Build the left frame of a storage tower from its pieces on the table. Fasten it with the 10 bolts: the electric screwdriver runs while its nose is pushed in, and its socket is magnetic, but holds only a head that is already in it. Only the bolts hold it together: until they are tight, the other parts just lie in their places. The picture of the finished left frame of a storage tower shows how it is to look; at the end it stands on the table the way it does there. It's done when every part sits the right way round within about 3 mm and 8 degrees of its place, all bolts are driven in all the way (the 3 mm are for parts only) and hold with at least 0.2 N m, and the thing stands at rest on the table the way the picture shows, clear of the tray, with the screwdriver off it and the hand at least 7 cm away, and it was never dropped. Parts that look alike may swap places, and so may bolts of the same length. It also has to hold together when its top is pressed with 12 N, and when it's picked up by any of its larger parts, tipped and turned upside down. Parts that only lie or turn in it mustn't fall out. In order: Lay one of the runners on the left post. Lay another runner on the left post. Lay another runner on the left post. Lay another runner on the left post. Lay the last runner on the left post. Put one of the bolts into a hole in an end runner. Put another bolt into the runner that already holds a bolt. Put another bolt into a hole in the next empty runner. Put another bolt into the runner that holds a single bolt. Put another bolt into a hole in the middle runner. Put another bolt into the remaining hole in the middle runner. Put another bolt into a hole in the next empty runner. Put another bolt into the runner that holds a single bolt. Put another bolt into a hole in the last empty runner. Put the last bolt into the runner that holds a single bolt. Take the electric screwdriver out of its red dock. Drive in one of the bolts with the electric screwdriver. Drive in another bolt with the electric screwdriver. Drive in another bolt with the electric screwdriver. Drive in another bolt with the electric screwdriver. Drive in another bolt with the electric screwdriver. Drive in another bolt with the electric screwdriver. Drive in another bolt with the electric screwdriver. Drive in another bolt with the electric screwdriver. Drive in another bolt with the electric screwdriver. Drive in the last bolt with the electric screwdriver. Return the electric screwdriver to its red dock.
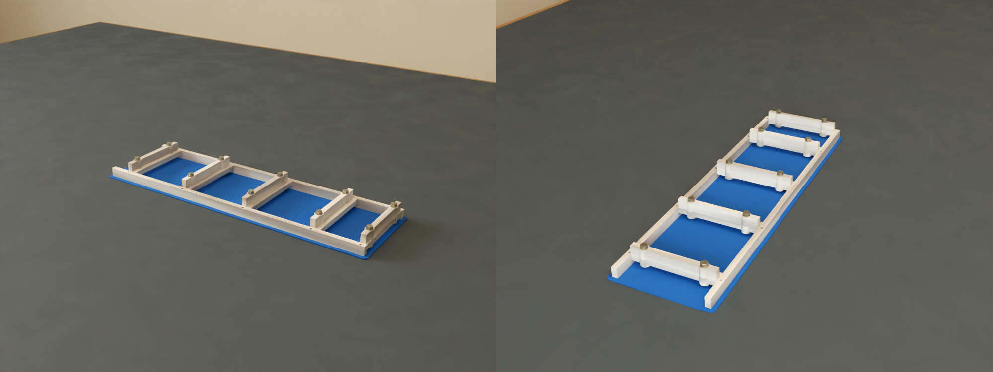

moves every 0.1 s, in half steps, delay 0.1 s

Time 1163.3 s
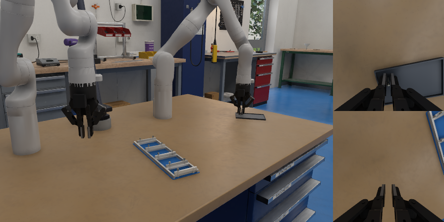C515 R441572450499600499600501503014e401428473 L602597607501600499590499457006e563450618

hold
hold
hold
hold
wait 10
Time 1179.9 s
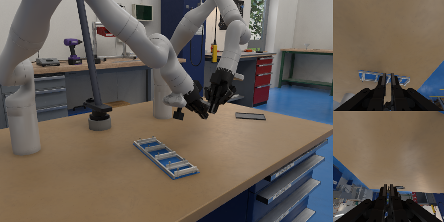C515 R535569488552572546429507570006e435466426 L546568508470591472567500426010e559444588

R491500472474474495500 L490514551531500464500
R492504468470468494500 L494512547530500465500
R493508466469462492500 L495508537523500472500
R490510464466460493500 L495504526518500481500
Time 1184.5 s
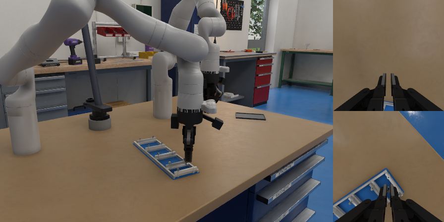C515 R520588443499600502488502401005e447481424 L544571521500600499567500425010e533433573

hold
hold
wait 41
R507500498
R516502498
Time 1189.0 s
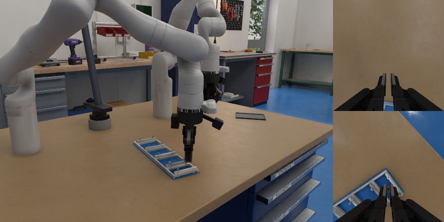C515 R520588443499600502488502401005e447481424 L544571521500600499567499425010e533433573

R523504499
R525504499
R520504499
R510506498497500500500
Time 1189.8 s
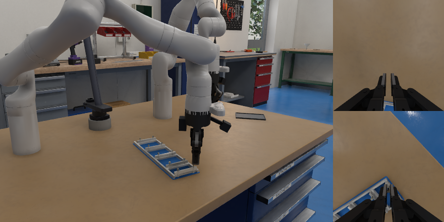C515 R525590442499600501488501401005e452485427 L544571521500600499567499425010e533433573

hold
R500502500
hold
hold
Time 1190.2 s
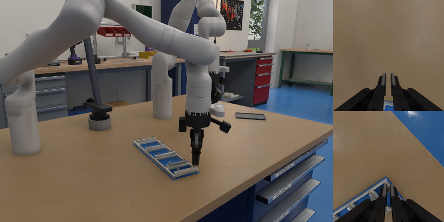C515 R525591442499600501488501401005e452485427 L544571521500600499567500425010e533433573

hold
hold
hold
hold
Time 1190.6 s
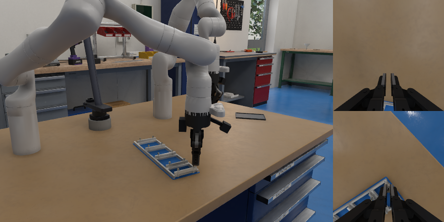C515 R525591442499600501488501401005e452485427 L544571521500600499567500425010e533433573

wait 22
R500502500
R500506500
R500508500
R500508500
R500504500
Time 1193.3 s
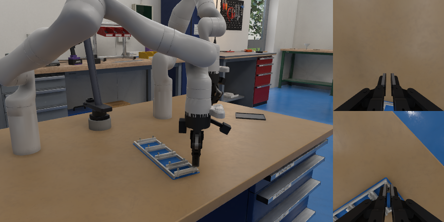C515 R526592442499600501488501401005e452486427 L544571521500600499567500425010e533433573

R500504500
R500504500
R500504500
hold
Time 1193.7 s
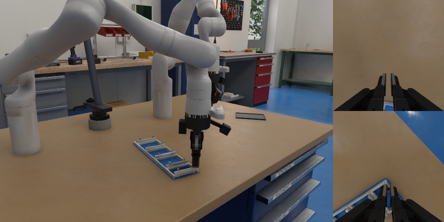C515 R525592442499600501488501401005e452486427 L544571521500600499567499425010e533433573

hold
hold
hold
hold
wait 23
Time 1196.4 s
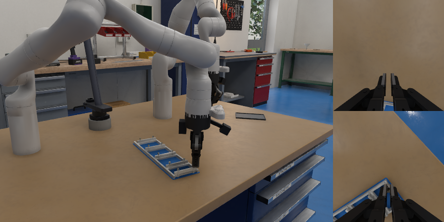C515 R525592442499600501488501401005e452486427 L544571521500600499567499425010e533433573

hold
hold
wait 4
R500504500501502499500
R499504499501512499500
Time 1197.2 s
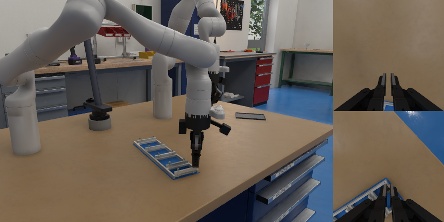C515 R525592442499600501488501401005e452486427 L544571521500600499567499425010e533433573

R499504499500526500500
R499504499500540500500e503484517
R499504499500552500500e507470534
R497504497500558500500e507466539
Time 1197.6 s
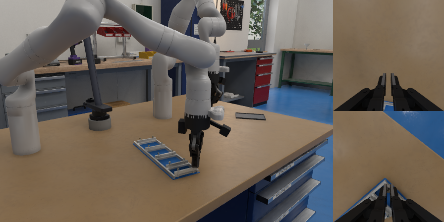C515 R525592442499600502471502404005e452484428 L544571521500600499567499425010e533433573

R497504497499558501500e508472538
R497504497499558501500
R497506497500558500500
R497506497500558500500
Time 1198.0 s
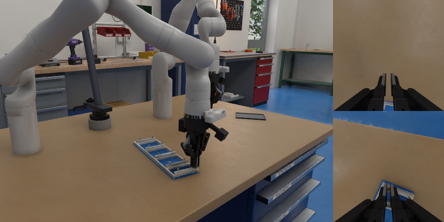C515 R525592441500600502434502425006e453478435 L544571521500600499567500425010e533433573

R497506497500558500500
R497506497499558501500
R496506499499558501500
R496506499500558500500
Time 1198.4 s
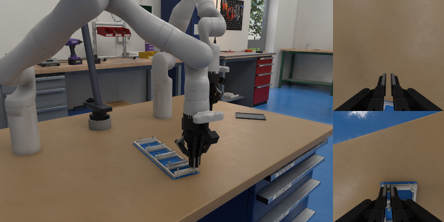C515 R524592440501600502408502460006e453476438 L544571521500600499567500425010e533433573

R496504499499558499500
R496504499500558500500
R496504499499558501500
R496504499500560500500
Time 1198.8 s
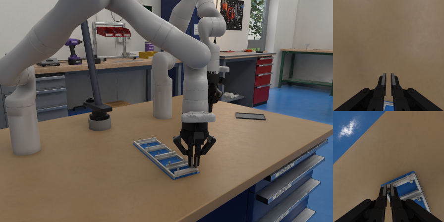C515 R523592440502600501400502502006e453473441 L544571521500600499567500425010e533433573

R496504502500560500500
R496504502500560500500
R496504502499560501500
R496504502499562501500
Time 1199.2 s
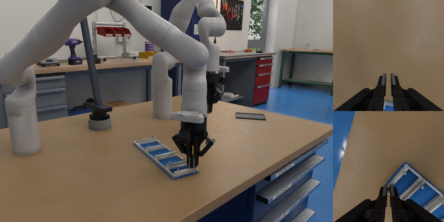C515 R521592440502600501410502544006e454471445 L544571521500600499567500425010e533433573

R496506502500562500500
R496506502500562500500
R496506502499560501500
R496504502499560501500
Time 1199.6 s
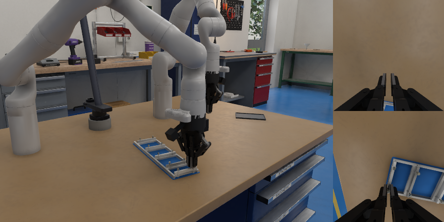C515 R520593441503600500439502579006e455469450 L544571521500600499567500425010e533433573

R497504503500562500500
R497504503500562500500
R497504503500560503500
R499504504500560503500
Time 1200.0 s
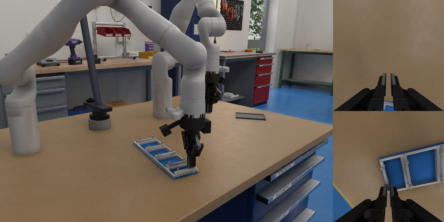C515 R520593442502600499480501598006e456468455 L544571521500600499567500425010e533433573

R499504504500562500500
R499506504500562500500
R499506504499560501500
R500506506499560501500
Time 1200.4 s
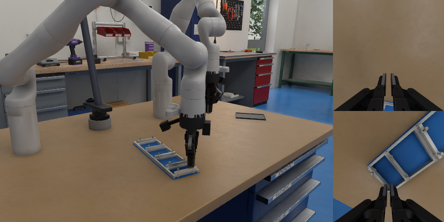C515 R520593443502600499525501597006e457468460 L544571521500600499567500425010e533433573

R500506506500562500500
R502504504501562501500
R502504504501560501500
R502504504499560501500
